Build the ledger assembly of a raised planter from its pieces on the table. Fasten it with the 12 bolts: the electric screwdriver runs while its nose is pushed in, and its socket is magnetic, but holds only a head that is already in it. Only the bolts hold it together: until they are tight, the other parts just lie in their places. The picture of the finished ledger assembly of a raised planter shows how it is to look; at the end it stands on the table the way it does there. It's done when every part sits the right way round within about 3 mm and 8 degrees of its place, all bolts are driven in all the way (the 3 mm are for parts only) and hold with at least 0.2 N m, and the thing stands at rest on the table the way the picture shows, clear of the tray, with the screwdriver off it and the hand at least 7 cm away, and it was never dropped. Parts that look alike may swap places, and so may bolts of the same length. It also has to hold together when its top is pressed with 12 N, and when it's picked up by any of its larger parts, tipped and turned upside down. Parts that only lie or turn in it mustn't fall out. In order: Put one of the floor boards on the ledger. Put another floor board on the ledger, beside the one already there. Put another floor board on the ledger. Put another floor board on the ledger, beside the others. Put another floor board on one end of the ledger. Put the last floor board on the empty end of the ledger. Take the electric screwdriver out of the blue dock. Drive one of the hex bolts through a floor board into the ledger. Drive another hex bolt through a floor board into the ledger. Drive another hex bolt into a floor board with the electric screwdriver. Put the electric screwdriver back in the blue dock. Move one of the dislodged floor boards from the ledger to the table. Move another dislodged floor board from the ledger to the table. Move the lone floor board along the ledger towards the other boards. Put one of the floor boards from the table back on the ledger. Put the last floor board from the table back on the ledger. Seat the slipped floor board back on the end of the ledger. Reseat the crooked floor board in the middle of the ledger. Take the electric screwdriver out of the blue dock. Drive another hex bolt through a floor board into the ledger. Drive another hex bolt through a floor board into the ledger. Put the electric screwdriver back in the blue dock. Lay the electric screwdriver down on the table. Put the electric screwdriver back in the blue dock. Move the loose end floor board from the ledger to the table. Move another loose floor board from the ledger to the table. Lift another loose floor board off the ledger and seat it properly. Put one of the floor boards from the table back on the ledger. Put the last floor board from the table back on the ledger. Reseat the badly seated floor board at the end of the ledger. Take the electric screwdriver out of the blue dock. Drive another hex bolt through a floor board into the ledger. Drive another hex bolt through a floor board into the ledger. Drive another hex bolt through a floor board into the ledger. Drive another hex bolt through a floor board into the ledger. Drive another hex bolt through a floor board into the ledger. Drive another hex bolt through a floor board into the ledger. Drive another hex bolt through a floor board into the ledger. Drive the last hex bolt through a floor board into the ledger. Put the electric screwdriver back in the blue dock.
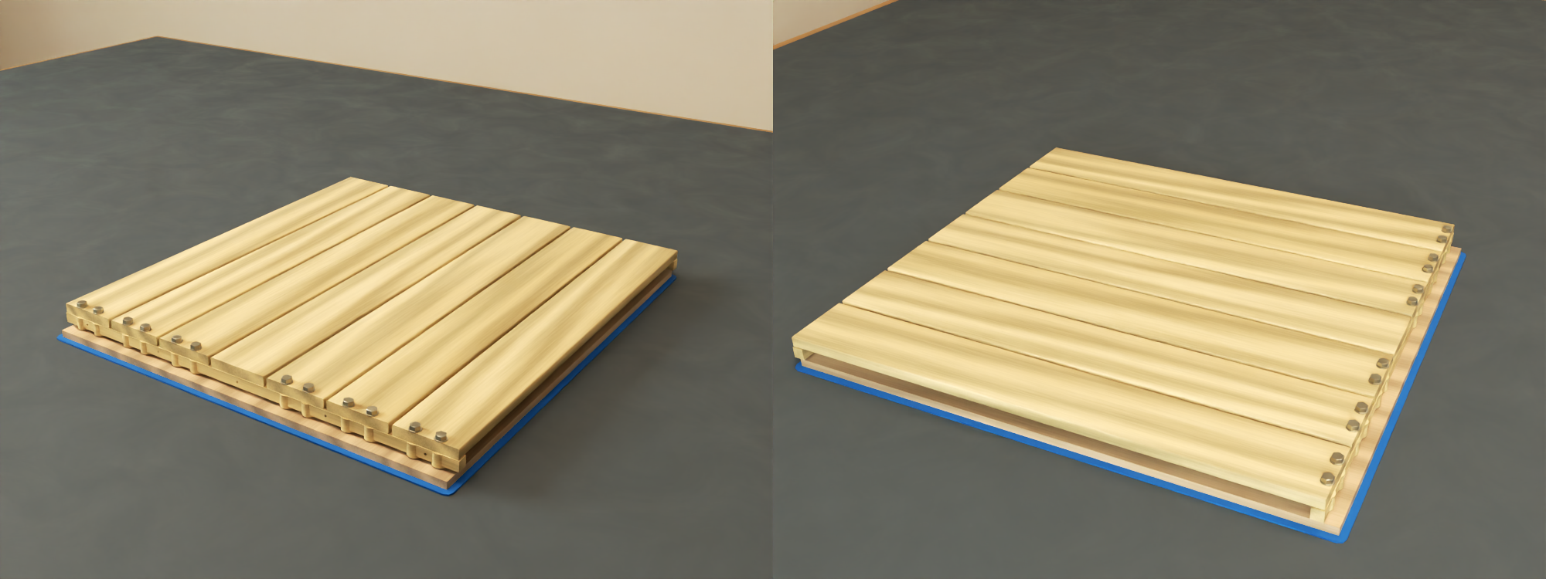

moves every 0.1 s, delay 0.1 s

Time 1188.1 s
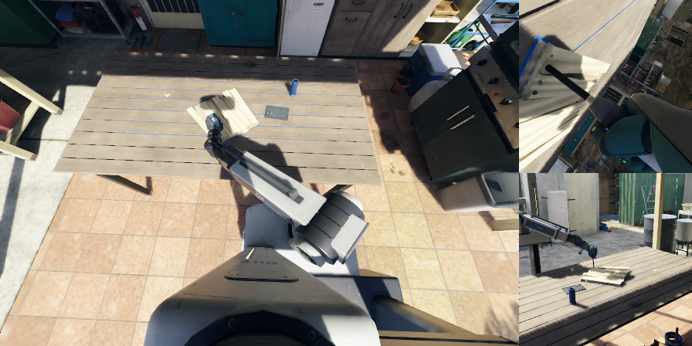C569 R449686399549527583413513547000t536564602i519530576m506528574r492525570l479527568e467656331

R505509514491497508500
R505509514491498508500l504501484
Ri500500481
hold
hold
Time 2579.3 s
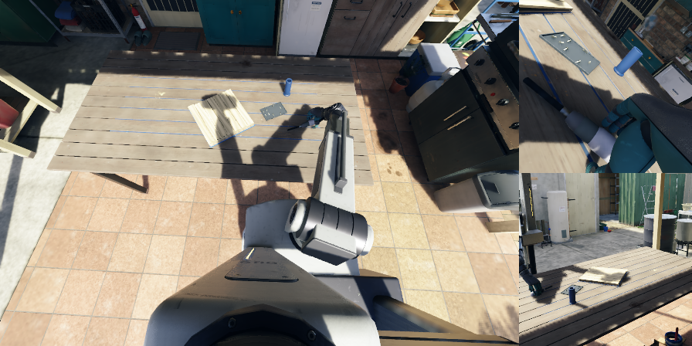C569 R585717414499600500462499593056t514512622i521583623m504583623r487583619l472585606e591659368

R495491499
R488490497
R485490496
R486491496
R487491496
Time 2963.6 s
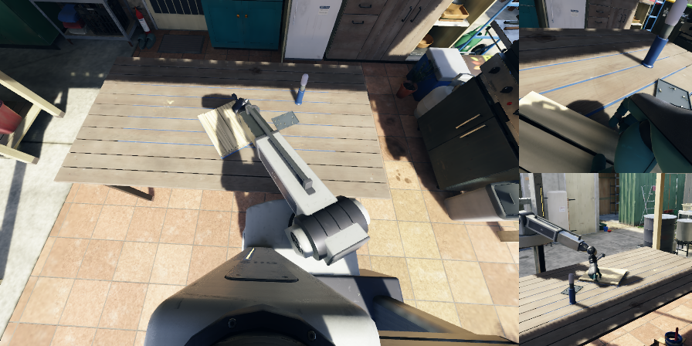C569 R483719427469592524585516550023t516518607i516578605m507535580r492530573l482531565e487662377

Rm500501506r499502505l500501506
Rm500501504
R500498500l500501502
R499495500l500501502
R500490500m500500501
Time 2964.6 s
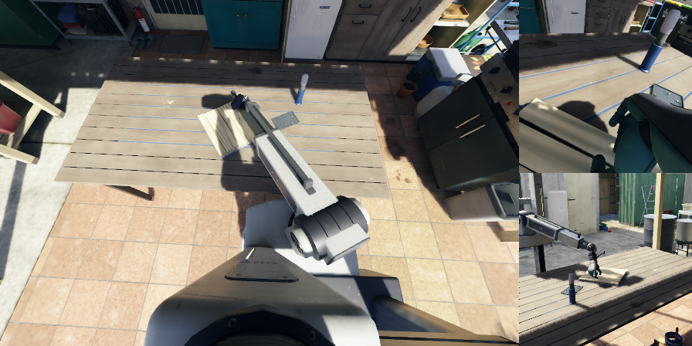C569 R483713427469592524585516550024t516518607i516578605m506536587r491532578l482532570e487656376

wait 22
Rt500501499i500499500
R500498506499495498500t500504498i500495500
R499496512497489496500
R498496515496485495500t501504498i501495500
R499497516497483495500t501504499i501495500
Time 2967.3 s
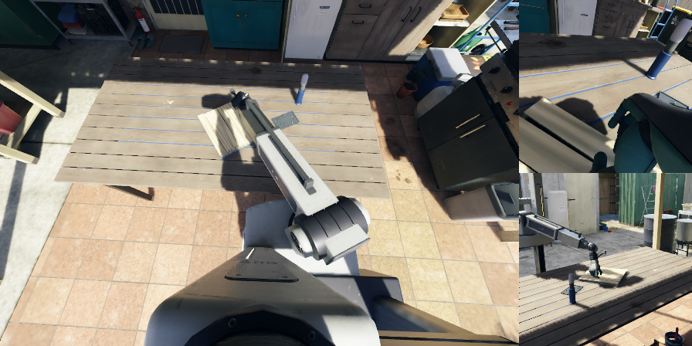C569 R482712431471595515576513564017t517522604i517573605m506536587r491532578l482532570e487655381

R499498516497483494500t501505499i501495500
R499498516497483494500i500495500
R498499517498482494500t500503500i500495500
R498500517498482493500t500502500i500495499
R497501518499483493500t500502500i501495499
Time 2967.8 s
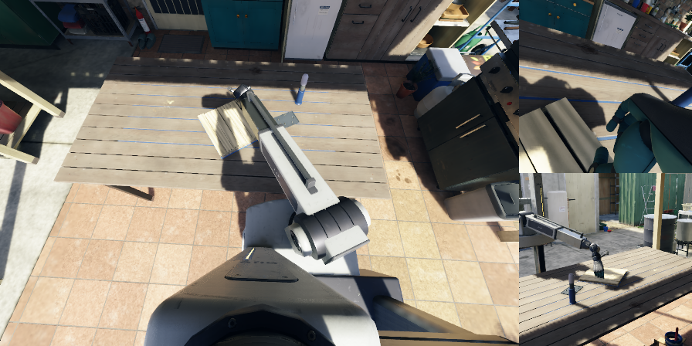C569 R481711439480598503555509583009t517527604i518566605m506536587r491532578l482532570e488654390

R497502519499483494500t500503500i501495499
R497503518499483493500t500503500i501495499
R497502517500483493500t500504500i500496499
R497503517501483494500t500504500i500496499
R497503518501483494500t500504500i500496499
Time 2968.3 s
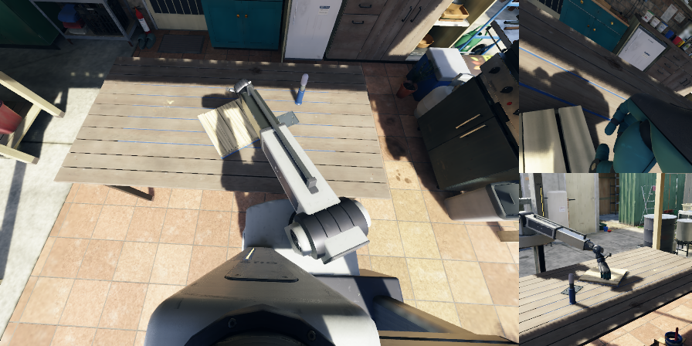C569 R479713448493600498526504596001t517532604i519559604m506536587r491532578l482532570e488656399

R497504518501483493500t500504500i501496499
R497505518502483493500t500504500i500496499
R498509516502486495500t500504500i500496499
R498511513502491497500t500504500i500497500
R499508507501495499500t500504500
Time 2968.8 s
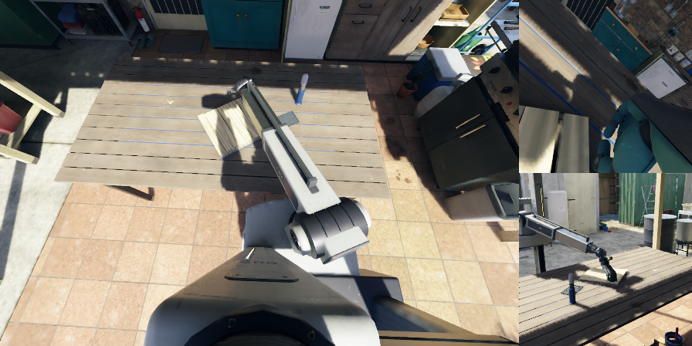C569 R478717457505600500500500600000t517538604i520553602m506536587r491532578l482532570e488660407

Rt500503500i500499500
Rt500503500
Rt500503499
Rt500503499
hold
Rt501500498i501498498m500500499
Rt501503497i501495497m500499497r500499496l501499498
Rt501506495i501493495m500498496l501499496
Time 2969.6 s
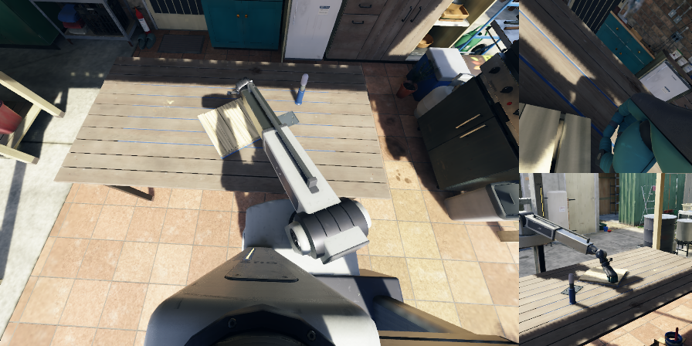C569 R477718457505600500498500600000t517541603i520552602m506535585r491531577l482532569e488661407

Ri501493496m500498496r500499496l502499496
Rt501507496m500498496r500499496l502499496
Rm500498496r500499496l501499496
Rm500499496r500499496l501499496
Rm500499496r500499496l501499496
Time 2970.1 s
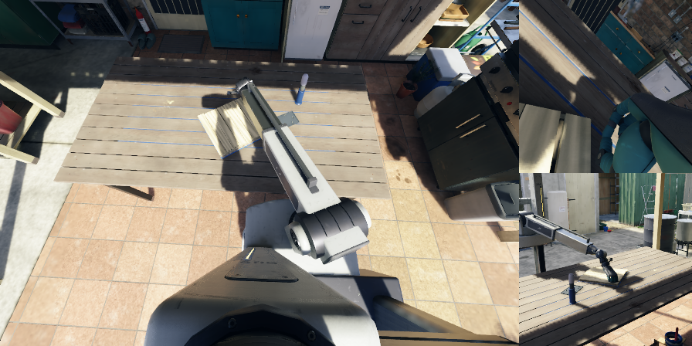C569 R477718457505600500498500600000t517542603i521551602m506533579r491530572l484530562e488661407

Rt502507496m501499496r500499496l501500497
R501503501m501499496r500499496
R501507501m500499496r500499496l500501498
R500509501m500500496r500500496
R500510501r500500496l500501499
R499508500m500501498r500500496l500500499
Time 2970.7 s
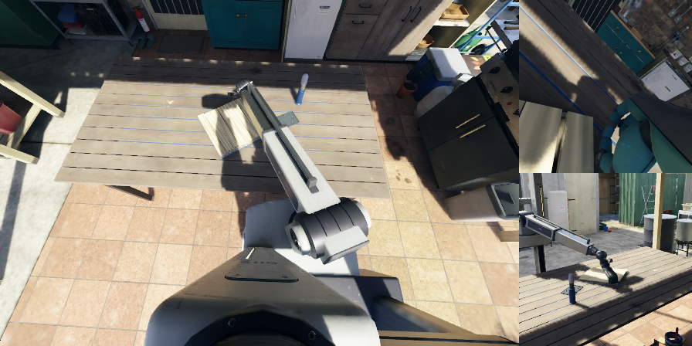C569 R477721458505600500498500600000t517542603i521551602m507532573r492529567l484531558e488664408

R498503498m500501498r500500496l500500499
R497500497
R497499498t501506497
R498499499m500500499
hold
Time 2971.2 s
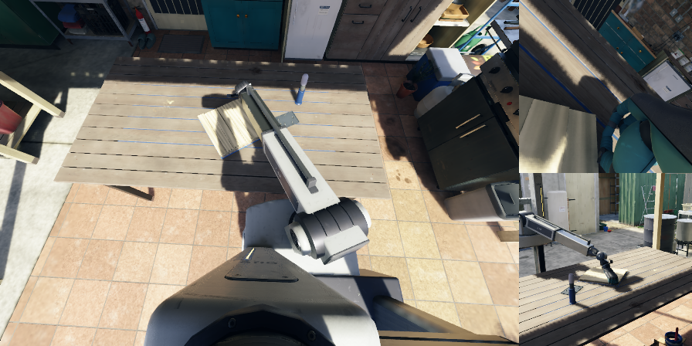C569 R476722457505600500498500600000t517544602i521550601m507533570r492529563l483531557e486665407

R501499500
R503498501
R503495501
R502491501l500500501
R502489501
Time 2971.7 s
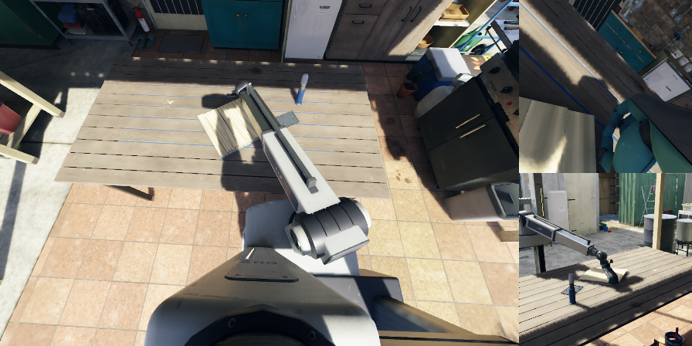C569 R476720457505600500498500600000t517544602i521550601m507533570r492529563l483531557e487663407

R502489501
R501492501m500500501
hold
hold
hold
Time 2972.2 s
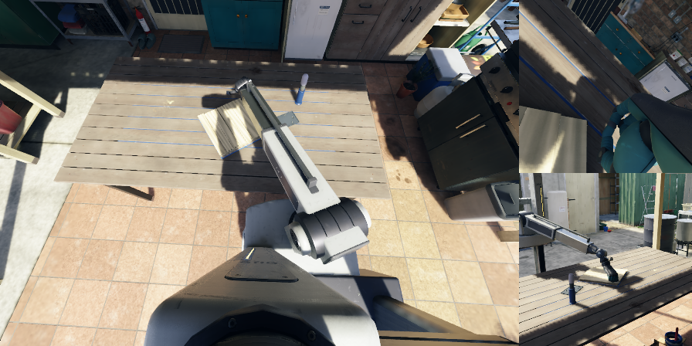C569 R476717457505600500498500600000t517544602i521550601m507533571r492529563l483531557e487660407

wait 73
B504506500
B511518500
B518531500
B524540500
R499501501 B528544499
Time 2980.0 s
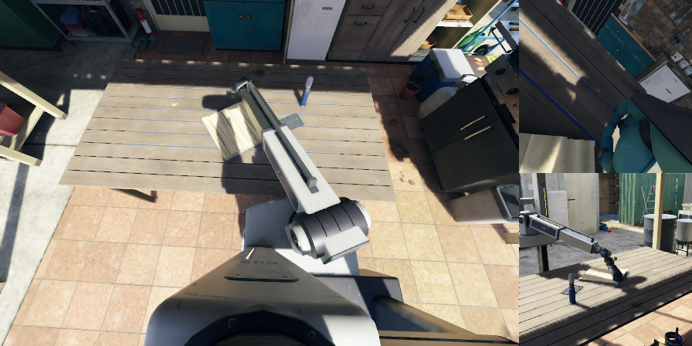C568 R470713464505600500498500600000t517544602i521550601m507533571r492529563l483531557e480657414

B527543499
B522537500
B515525500
B507511500
hold
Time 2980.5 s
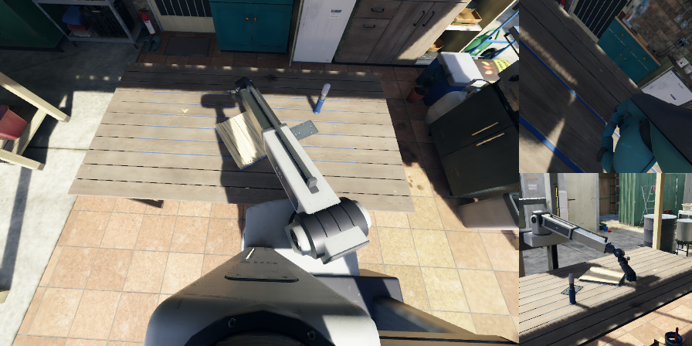C569 R478714461505600500499500600000t517544602i521550601m507533571r492529563l483531557e488657411

hold
hold
hold
hold
hold
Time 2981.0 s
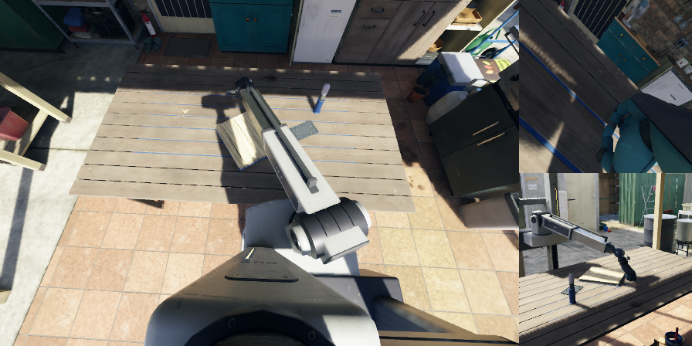C569 R477714461505600500499500600000t517544602i521550601m507533571r492529563l483531557e487658411

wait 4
R500499499
R496496494500502500500
R490493487500504501500
R483493480500507501500
R477494474500510501500
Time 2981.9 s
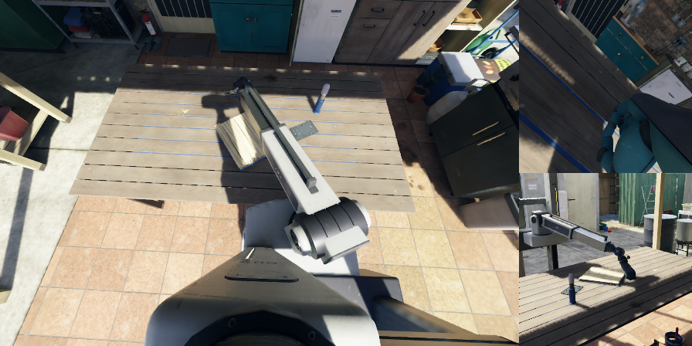C569 R473713457504600500504500600000t517544602i521550601m507533571r492529563l483531557e482656406

R473496470500512501500
R469497466500513501500
R468499463500513501500
R469500462500513501500
R472501463500513501500
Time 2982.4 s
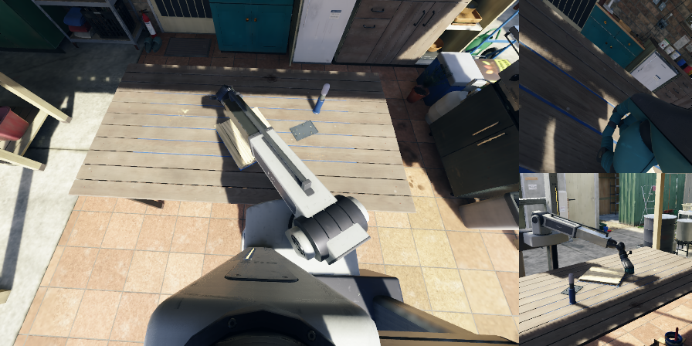C569 R457711440502600500526499596000t517544602i521550601m507533571r492529563l483531557e463654389

R473502465499513501500
R475502468499512501500
R478502472500510501500
R484503478500507501500
R489505484499504501500
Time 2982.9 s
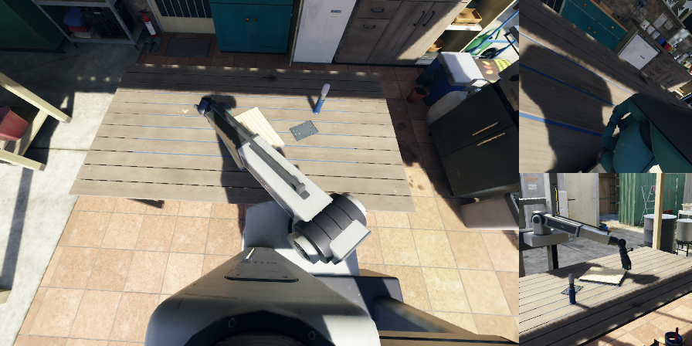C569 R443712422500600501547499588000t517544602i521550601m507533571r492529563l483531557e448655376

R495504491499502500500
hold
hold
hold
hold
hold
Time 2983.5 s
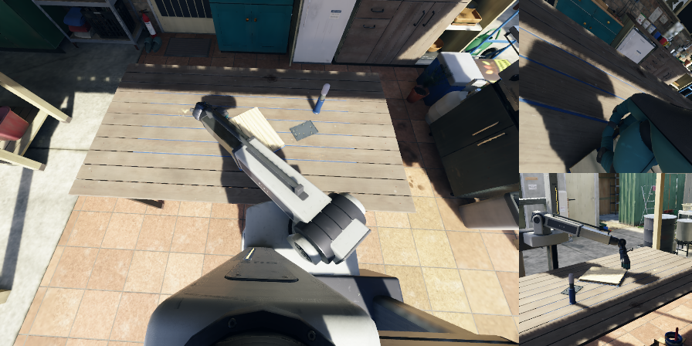C569 R441713419500600500549500587000t517544602i521550601m507533571r492529563l483531557e447656374

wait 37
R501499501
R501494500
R501489500
R501487499
R501488499
R501493500
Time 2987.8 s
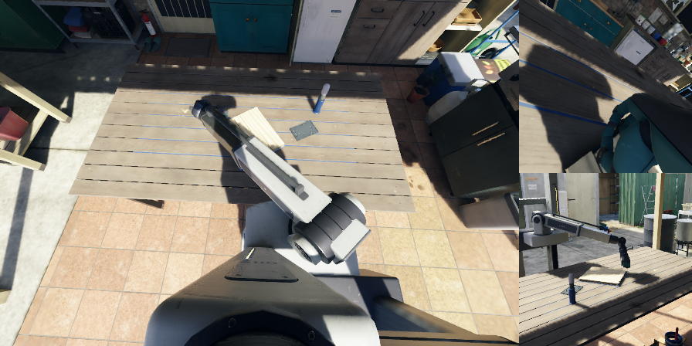C569 R441709418500600500549500587000t517544602i521550601m507533571r492529563l483531557e447652374

hold
hold
hold
R501499500
Rt502504499i500497499
Rt502495507i499508511m499503511r500500501
